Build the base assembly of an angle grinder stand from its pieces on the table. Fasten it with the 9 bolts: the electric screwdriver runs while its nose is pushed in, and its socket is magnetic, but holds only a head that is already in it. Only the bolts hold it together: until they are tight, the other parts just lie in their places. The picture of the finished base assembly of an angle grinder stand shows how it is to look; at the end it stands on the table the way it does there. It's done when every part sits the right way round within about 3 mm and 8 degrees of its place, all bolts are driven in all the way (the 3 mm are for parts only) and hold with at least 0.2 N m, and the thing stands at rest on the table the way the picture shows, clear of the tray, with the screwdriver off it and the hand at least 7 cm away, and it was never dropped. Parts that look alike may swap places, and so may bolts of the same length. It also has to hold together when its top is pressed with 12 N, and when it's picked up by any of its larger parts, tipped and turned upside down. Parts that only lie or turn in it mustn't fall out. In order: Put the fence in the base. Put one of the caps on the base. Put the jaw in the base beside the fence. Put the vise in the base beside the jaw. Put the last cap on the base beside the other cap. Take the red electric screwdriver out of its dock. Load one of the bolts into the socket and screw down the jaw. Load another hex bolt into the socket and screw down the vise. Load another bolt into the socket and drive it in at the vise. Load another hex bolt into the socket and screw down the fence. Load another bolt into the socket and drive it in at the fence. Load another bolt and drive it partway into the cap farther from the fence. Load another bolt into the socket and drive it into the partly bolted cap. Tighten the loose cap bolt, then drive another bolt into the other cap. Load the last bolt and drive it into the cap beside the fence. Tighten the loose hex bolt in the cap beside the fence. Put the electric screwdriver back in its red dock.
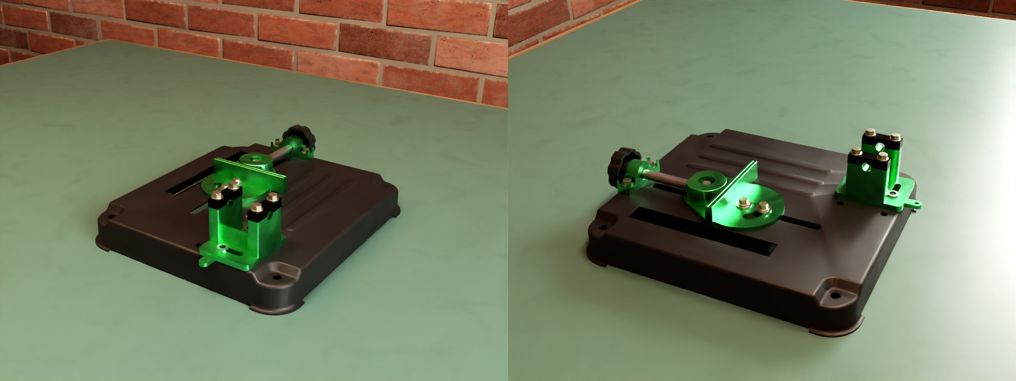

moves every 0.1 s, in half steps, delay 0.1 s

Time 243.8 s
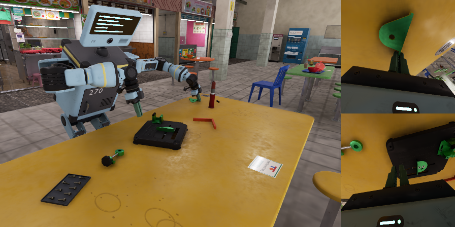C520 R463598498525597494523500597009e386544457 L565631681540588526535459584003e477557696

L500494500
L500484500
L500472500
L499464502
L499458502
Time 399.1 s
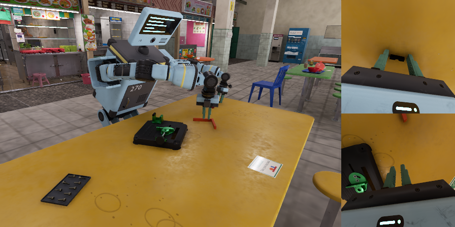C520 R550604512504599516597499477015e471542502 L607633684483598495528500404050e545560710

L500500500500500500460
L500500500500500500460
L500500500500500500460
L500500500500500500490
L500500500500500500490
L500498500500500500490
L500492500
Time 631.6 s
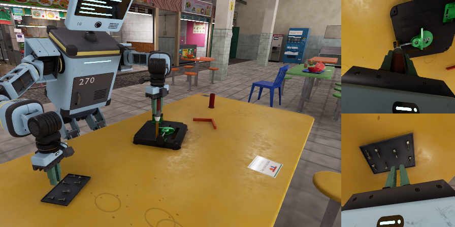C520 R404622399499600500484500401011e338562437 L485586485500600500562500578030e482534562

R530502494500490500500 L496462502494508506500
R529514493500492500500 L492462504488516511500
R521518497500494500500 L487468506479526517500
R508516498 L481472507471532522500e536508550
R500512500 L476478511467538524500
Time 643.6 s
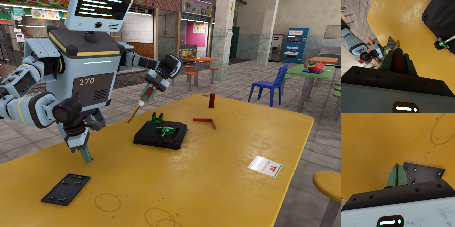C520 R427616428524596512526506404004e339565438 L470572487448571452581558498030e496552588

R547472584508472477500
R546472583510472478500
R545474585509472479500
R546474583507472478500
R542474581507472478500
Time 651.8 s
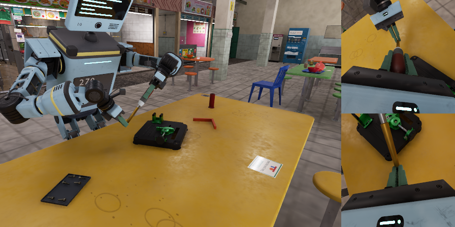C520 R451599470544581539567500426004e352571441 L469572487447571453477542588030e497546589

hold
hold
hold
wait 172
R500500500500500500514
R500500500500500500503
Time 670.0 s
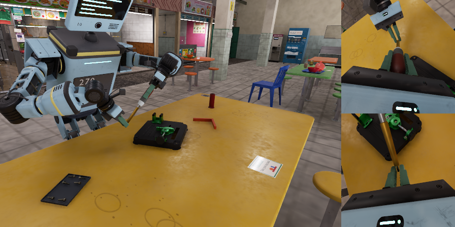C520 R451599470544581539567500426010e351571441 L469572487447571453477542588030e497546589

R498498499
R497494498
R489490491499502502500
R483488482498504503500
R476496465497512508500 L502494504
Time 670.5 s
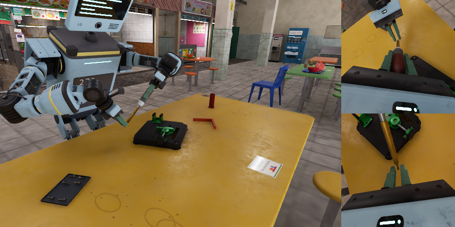C520 R448597468544582538566500425014e350570440 L469572487447571453477542588030e497546589

R468506447498520513503 L509488508
R460518433497526519500 L518472509501502496500
R457528421493532524494 L527458510501506491500
R454536417492536526500 L533444508504514483500
R453540416491538528500 L540438505506520473500
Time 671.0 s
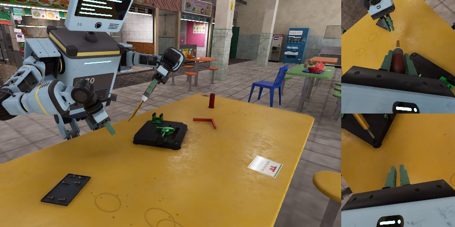C520 R438603449535591523543507410011e342566438 L475563490450575457485541590030e497540588

R450540412491538528500 L541444496508526462500
R449538411491538528500 L540460486511534454500
R447538410491538528500 L539484481514538454500e455438430
R449540411492538526500 L538508479515540455500
R454542417492536526500 L539536481516540458500
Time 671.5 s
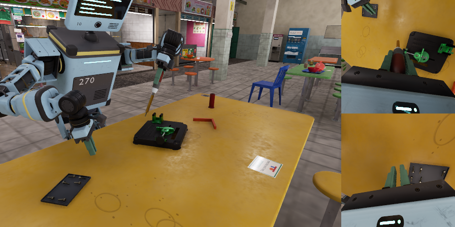C520 R424613424516598506505506400011e340563438 L486555486474594479529528591029e488523571

R458546426492532526500 L540562483518540462500
R466538439494526520500 L535572487518534469500
R474532456496520514500 L527578489515528474500
R486526478497512508500 L518572491512520482500
R494518491498504503500 L513558494508514488500
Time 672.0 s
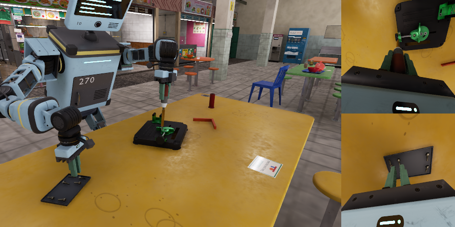C520 R415624409500600501482501402011e344564438 L494574483497600498559503581030e479528558

R498510499 L508538498504508493500
R499506502 L503522499
R499504502 L500512500
R500504500 L499506502
hold
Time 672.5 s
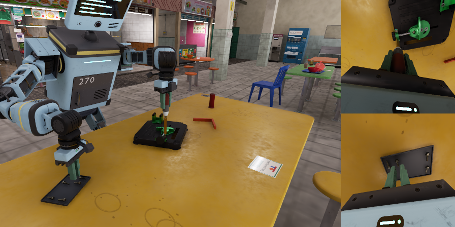C520 R415626409500600500482500402011e344565438 L495581483500600501562500579030e478531557

R501502503 L500500500
L500500500
L500500500
hold
hold
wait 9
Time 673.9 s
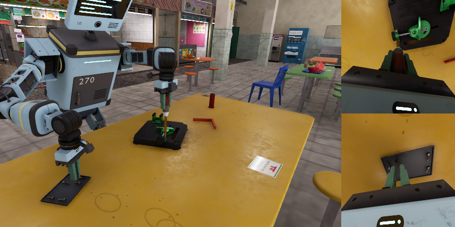C520 R415626409500600500482500402011e344565438 L495581483500600500562500579030e478531557

hold
L499500502
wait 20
L500498500
hold
hold
hold
hold
hold
hold
hold
L500498500
hold
hold
hold
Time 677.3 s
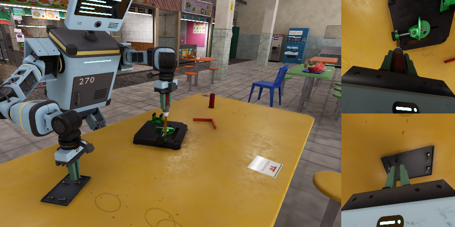C520 R415626409500600500482500402011e344565438 L495581483500600500562500579030e478531558

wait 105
R500502500 L500500500
R500506500 L500502500
R499512502500502500500 L500504500
R499518502 L500506500
R500520500 L500506500
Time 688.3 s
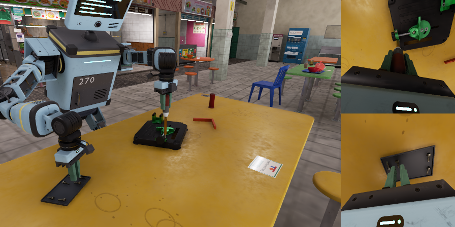C520 R415628410500600500482500402011e344566439 L495582483500600500562500579029e478532558

R500518500 L501504498
R498514499 L499504497
R498512499 L498504499
R500510500 Le505494503
R500506500e502502497 L499502502
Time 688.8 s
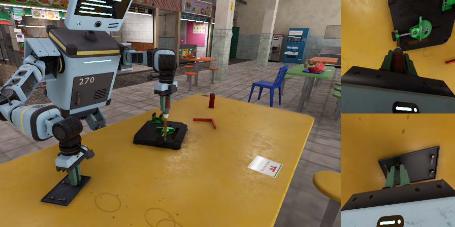C520 R415632409500600500482500402011e345568439 L495584482500600500562500579029e478532557

R500502500 L499502502
L500504500
L500508500
hold
hold
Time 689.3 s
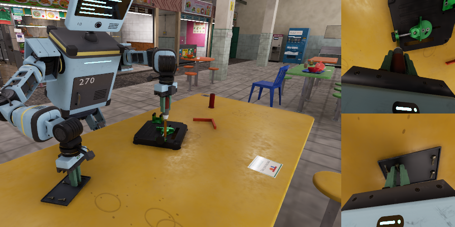C520 R415633409500600500482500402011e345568439 L495585482500600501562500579029e478532557

hold
hold
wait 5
R500500500500500500496
L500500500
hold
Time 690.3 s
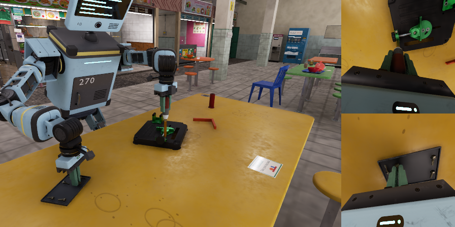C520 R415633409500600500482500402005e345568439 L495585482500600500562500579029e478532557

hold
R500500500500500500495
L500500500
hold
L500502500
R500498500 L500502500
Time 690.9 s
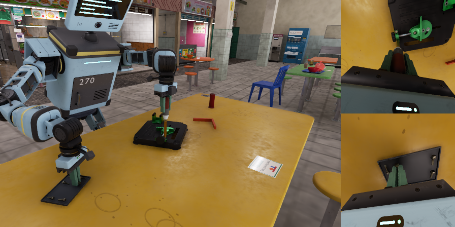C520 R415633409500600500482500402004e345568439 L495585482500600500562500579029e478532557

R500494500 L498504499
R500482500 L498504499
R500466500 L500504500
R500462500 L500504500
R499470502 L500504500
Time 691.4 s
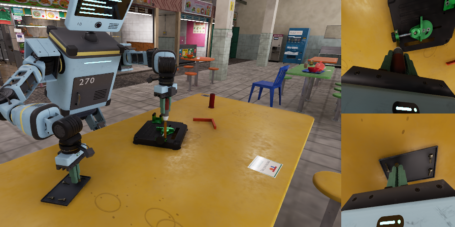C520 R415627409500600500482500402004e344565438 L495586482500600501562499579029e478533557

R500482500 L500504500
R498492499 L500502500
hold
L500500500
hold
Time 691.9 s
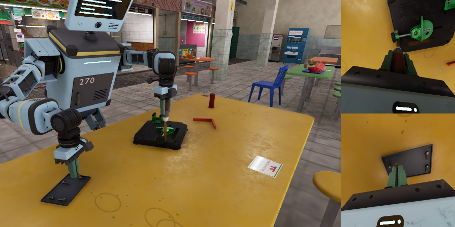C520 R415624409500600500482500402004e344564438 L495587482500600501562500579029e478533557

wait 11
R504498505500498500500
R507496512502494497500 L501500498
R516492527503488492500
R524486540504482486500 L502500497
R536480558505474482500 L503500499498500499500
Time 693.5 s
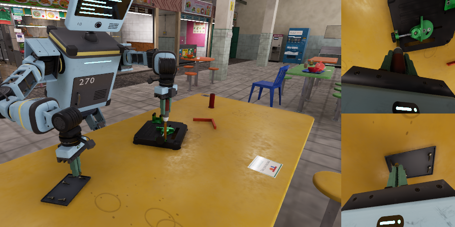C520 R418623414504600501488502401004e342565438 L495587482500600501562499579029e478533557

R544474568507468476500 L503500502
R547470577508464474500 L502500504
R547466581508464474500 L499500504
R547464584508464474500 L498500503
R548466583509464472500 L496500502
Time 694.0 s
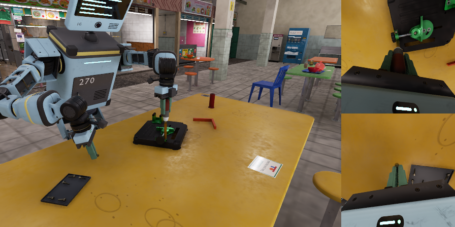C520 R428616432522597510518506402004e340566438 L495587483500600500562500579029e479533558

R550466584509462472500 L496500499
R546466586508462474500 L497500498
R544468582508466474500 L498500496
R542474578507468476500
R535480566506472480500 L499500497
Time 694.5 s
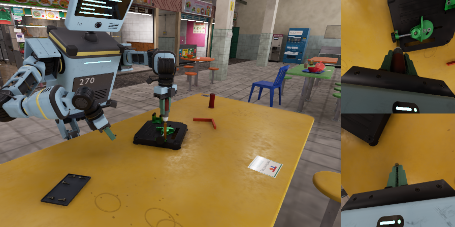C520 R442606457540586530554504416004e345570440 L495587482501600500562499579029e479533558

R527482549506478484500 L501500498
R518488531504486491500 L503500499
R511494517502494494500 L502500501
R507496507
R503496502500498500500
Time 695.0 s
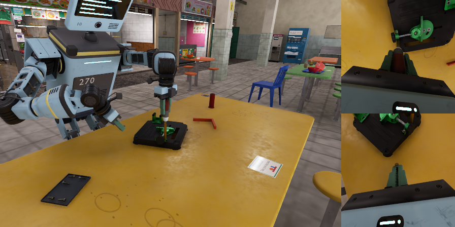C520 R448602467544581539566500425004e348572441 L495587483500600500562500579029e479533558

R502498501
R501498503
R501498503
R502498501
R502498501
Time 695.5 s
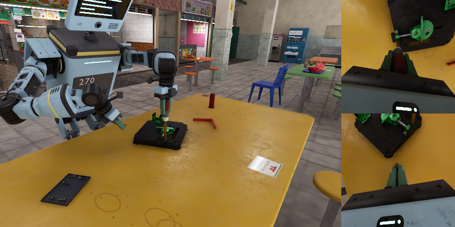C520 R448602468544581539567500426004e349572441 L495587483500600500562500579029e479533558

R502498501
hold
hold
R500498500
hold
hold
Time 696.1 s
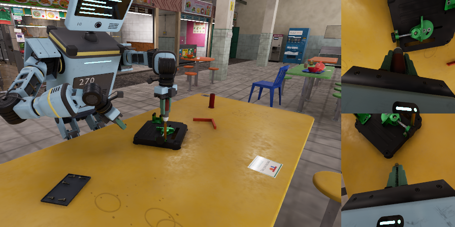C520 R449601468544581539567500426004e349571441 L495587483500600500562500579029e479533558

hold
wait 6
L501500498
L504500498
hold
L503500502
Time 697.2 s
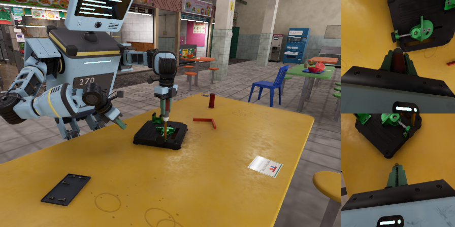C520 R449601468544581539567500426004e349571441 L496587482499600501562500579029e478533557

L502500504
L501500506
L498500503
L497500501
L496500499
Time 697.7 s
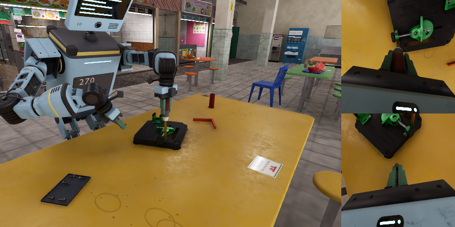C520 R449601468544581539567500426004e349571441 L495587483500600499562500579029e480533559

L497500498
L498500496
L499500494
L501500496
hold
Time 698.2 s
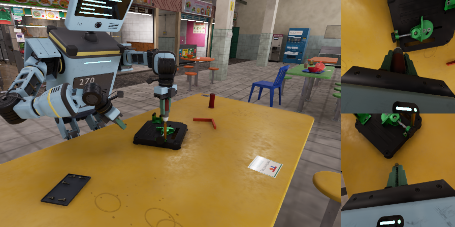C520 R449601468544581539567500426004e349571441 L495587482500600501562499579029e478533557

L502498501
hold
hold
hold
hold
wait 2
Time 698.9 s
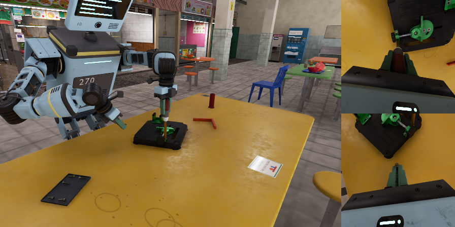C520 R449601468544581539567500426004e349571441 L495587482500600500562500579029e478533558

hold
hold
hold
hold
L500500500
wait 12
L500502500
L500504500
L500506500
L500510500
L500512500
hold
L501510498
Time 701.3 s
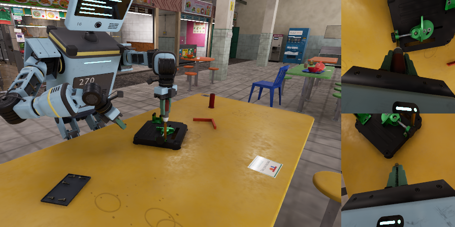C520 R449601468544581539567500426004e349571441 L495588483500600500562500579029e479534558

hold
hold
hold
hold
L500504500
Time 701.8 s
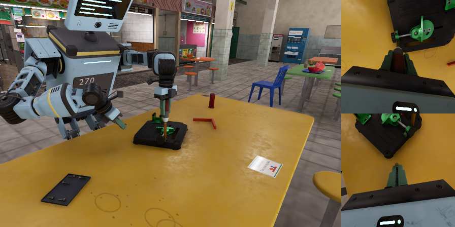C520 R449601468544581539567500426004e349572441 L495588482500600500562500579029e478534557

L500500500
L501498498
L501498498
R500500500
hold
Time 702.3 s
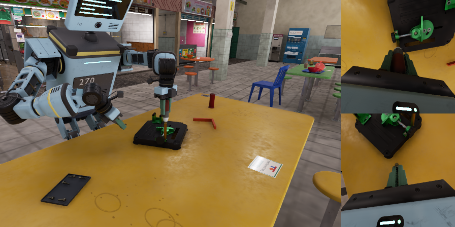C520 R449601468544581539567500426004e349572441 L495588482500600500562500579029e478534557

hold
hold
hold
hold
hold
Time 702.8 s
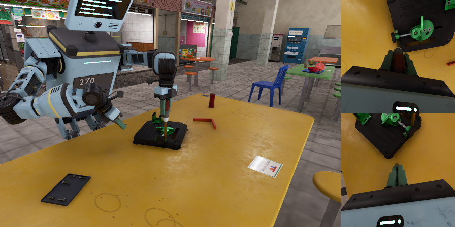C520 R449601468544581539567500426004e349571441 L495588482500600500562500579029e478534557

hold
L500500500
L500502500
L500506500
L500512500
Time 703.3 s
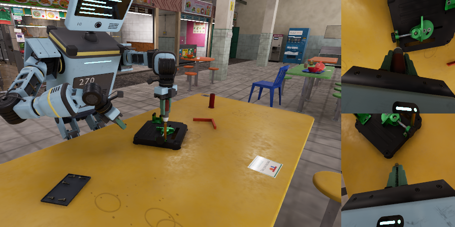C520 R449601468544581539567500426004e349571441 L495588482500600500562500579029e479534558

L500514500
L500514500
hold
hold
hold
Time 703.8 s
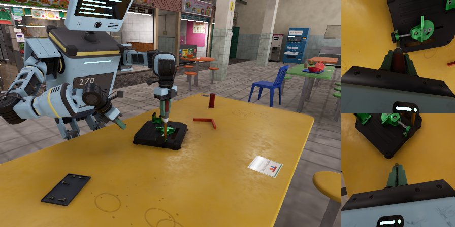C520 R449601468544581539567500426004e349572441 L495589483500600500562500579029e479534558

L501512498
hold
hold
hold
hold
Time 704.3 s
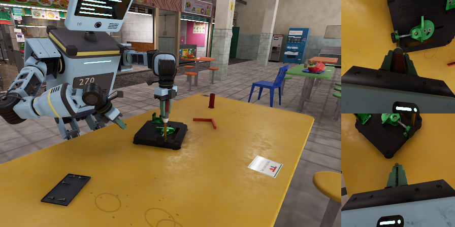C520 R449601468544581539567500426004e349572441 L495589483500600500562500579029e479535558

L500510500
hold
L500510500
hold
L500512500
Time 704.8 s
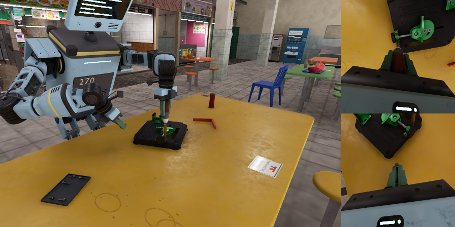C520 R449601468544581539567500426004e349572441 L495589483500600500562500579029e479535558

hold
L501510498
L501510498
hold
hold
